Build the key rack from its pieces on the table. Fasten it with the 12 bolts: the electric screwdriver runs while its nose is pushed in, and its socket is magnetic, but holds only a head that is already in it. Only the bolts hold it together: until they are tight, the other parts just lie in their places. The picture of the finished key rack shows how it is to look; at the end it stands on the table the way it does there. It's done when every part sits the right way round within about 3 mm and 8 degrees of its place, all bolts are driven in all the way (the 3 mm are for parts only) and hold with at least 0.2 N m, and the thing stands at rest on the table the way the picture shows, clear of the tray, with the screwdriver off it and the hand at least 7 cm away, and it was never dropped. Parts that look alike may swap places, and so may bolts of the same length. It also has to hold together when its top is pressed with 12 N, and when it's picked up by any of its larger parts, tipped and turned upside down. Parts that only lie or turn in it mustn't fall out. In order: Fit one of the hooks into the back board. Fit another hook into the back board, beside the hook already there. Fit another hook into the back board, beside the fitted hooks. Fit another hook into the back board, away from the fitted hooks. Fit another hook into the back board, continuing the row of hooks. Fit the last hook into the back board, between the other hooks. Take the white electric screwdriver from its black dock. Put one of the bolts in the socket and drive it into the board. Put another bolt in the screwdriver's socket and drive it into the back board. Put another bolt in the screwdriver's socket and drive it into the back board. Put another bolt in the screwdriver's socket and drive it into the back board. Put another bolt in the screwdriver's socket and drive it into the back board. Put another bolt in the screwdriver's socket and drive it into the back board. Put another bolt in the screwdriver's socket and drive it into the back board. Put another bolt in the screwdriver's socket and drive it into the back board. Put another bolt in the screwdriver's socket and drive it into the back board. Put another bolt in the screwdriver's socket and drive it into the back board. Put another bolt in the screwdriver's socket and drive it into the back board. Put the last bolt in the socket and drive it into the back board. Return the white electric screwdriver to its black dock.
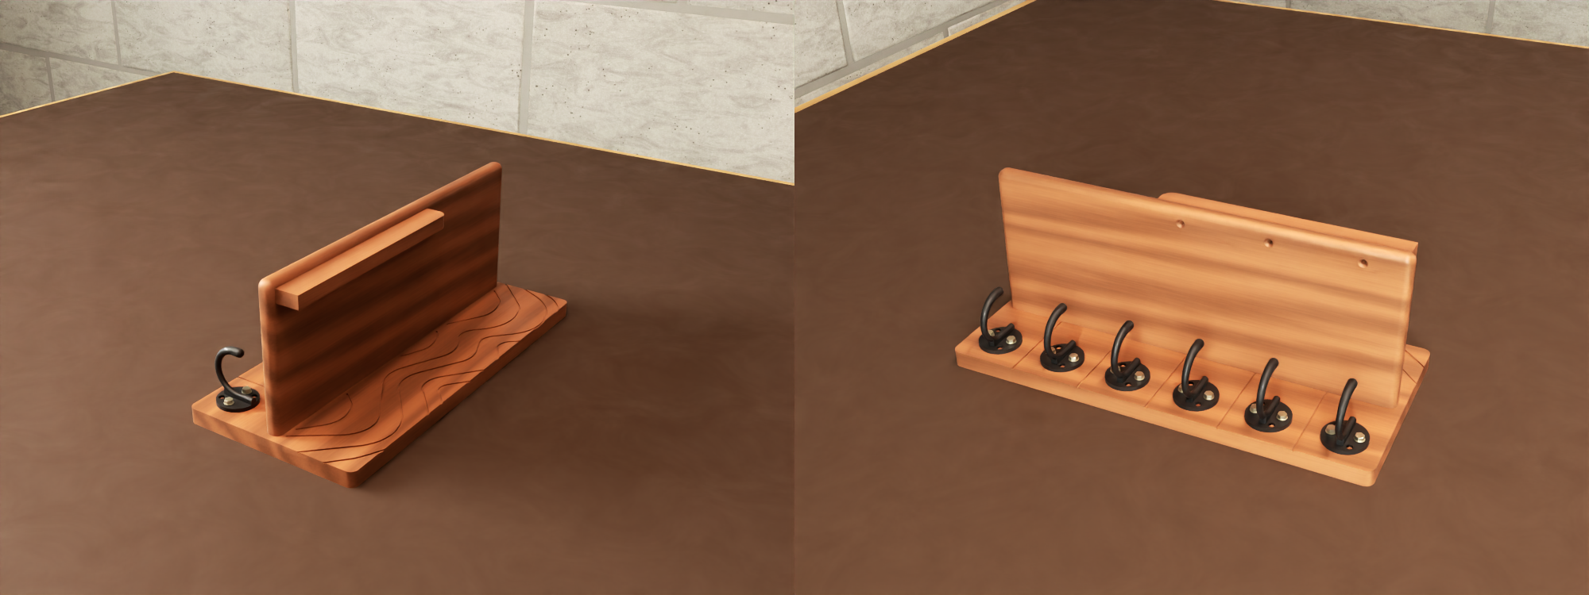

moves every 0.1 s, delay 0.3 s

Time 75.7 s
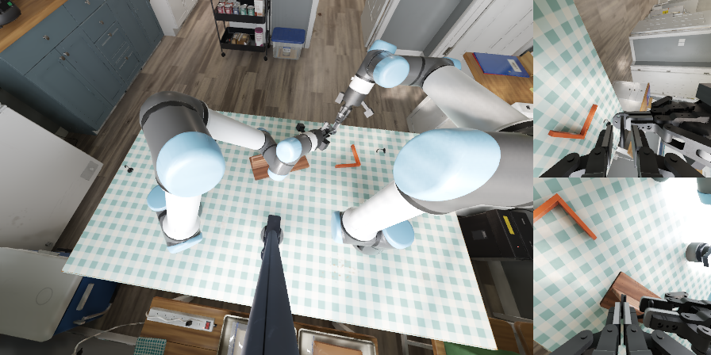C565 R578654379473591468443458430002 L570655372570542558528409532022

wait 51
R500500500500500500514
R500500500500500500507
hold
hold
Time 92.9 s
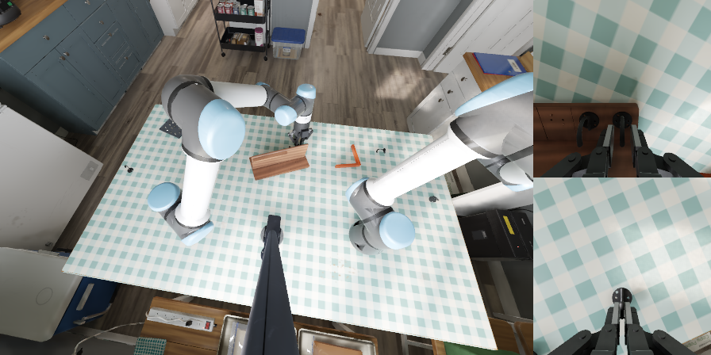C565 R710698358486599510554499584005 L547698389504598483597500524020

R456482517500483498500 L483481498499486502500
R454484517500482498500 L476484496499480504500
R452486516500481498500 L469487495499474505500
R450488514500481498500 L463490495498469505500
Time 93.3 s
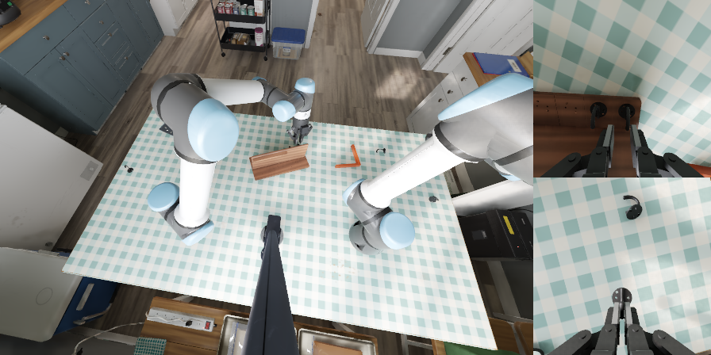C565 R696690364488599508537497593005 L544691389505598483594501533020

R449488513500481498500 L459492495498466505500
R449489513500481499500 L458493495498464506500
R451490513500482499500 L458493494498465507500
R451491512500482499500 L458494494498465506500
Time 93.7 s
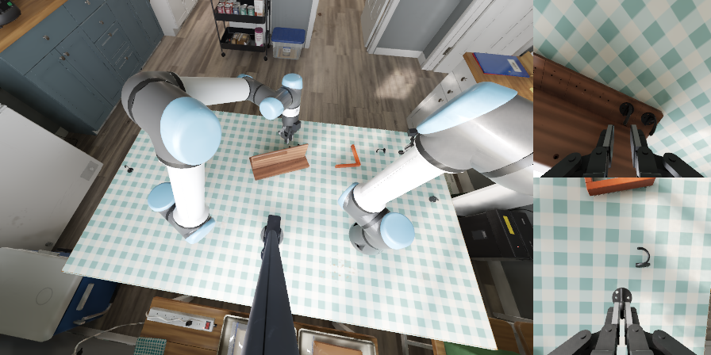C565 R674684371490599504509496600005 L529686387506598483572508569020

R449492512500481499500 L458495494498464506500
R449494512500481499500 L459496494497465506500
R448494512500481499500 L458496494497465507505
R449494511499481500500 L457496494498465507500
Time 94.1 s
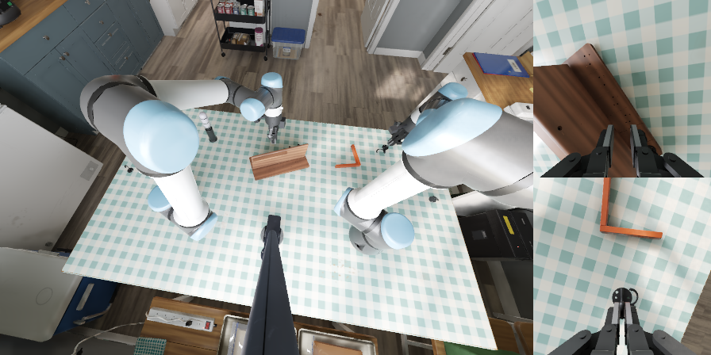C565 R653680377492600502480497598005 L511683385506598484526514596020

R449495510499482500500 L456497494498465506500
R448495511499482500500 L456498494498465506497
R447495510499481500500 L456498495497465507500
R448497509499481500500 L456497495497465507500
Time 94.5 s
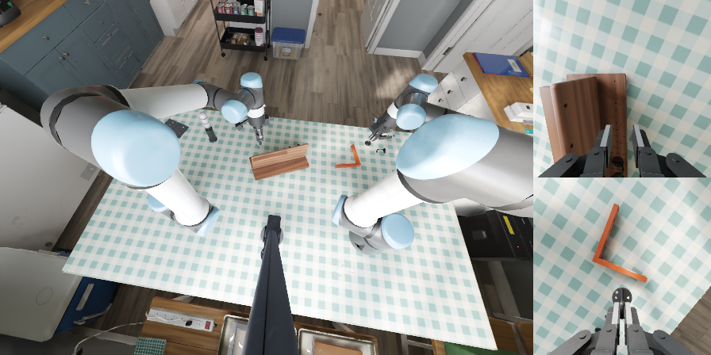C565 R630677382494600498453499588005 L492681382507598484472517594025

R448498509499482500500 L456497494498465506500
R448499508499482501500 L457497493498465506500
R447499508499481501500 L457497494497465507500
R449499507499481501500 L457499495497465507500
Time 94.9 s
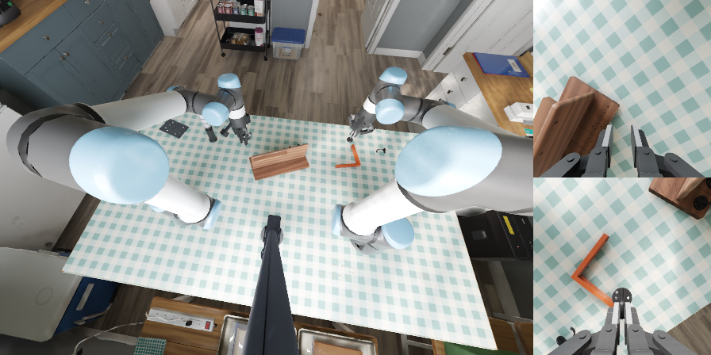C565 R607676386497600495430501572005 L473680380507598484426516565021

R449500507498481501500 L457500494497465506500
R449501508498482501500 L457499494498465506500
R448502508498482501500 L457498494497465507500
R448501506498482502500 L458499495497465506500
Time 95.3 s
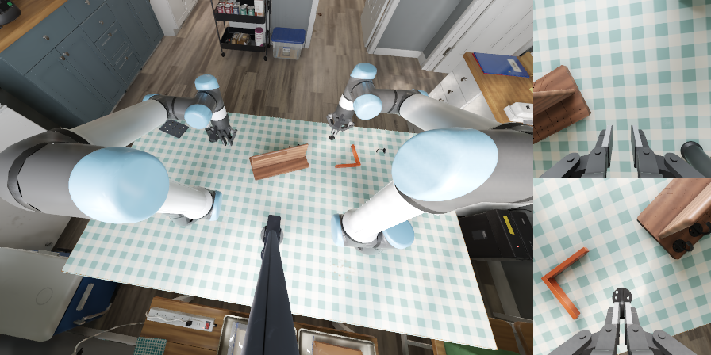C565 R584675390498600492413502549005 L454679378507598484402510517021

R448502505498481502500 L458500495497465506500
R447503504498481502500 L457500495497465507500
R448505501498482501500 L457500495497465507500
R450507499498482501500 L457501495497465506500
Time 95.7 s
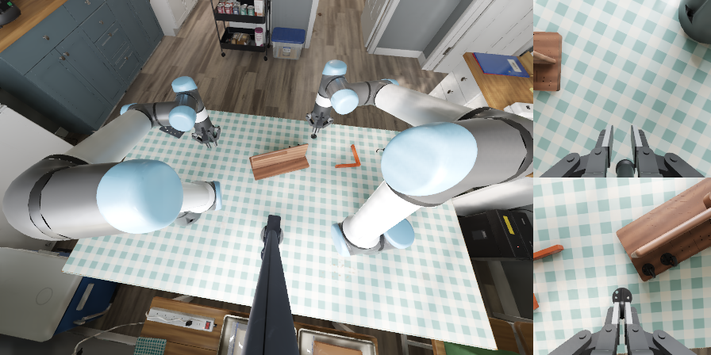C565 R561676393500599489403502523005 L436679375508598485407502464021

R453510494498483502500 L456501495497465506500
R458514488498485502500 L457500494497465506500
R464518484498488502500 L457500494497464506500
R473522483498491502500 L457500495497465506500
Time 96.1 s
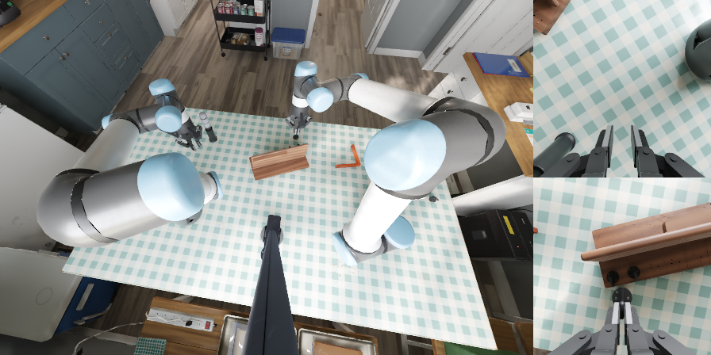C565 R539678393503599486400502495005 L417680373508598485438493421021

R482523485499494501500 L457501495497465506500
R490523487500497501500 L457501495497465506500
R496520492500499501500 L457502495496466506500
R499517495500499500500 L456503495496465507500
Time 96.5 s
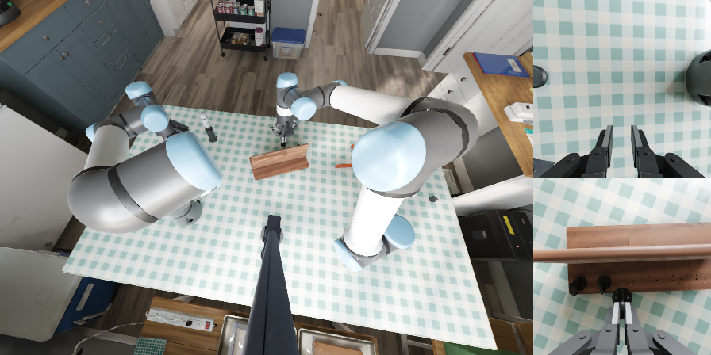C565 R524687387503598483403499477005 L398680371509599485489486402021

R500512497 L456504495497465507500
R500508498 L455503494497465506500
R500505500 L456504494497465506500
L456505495497464506500
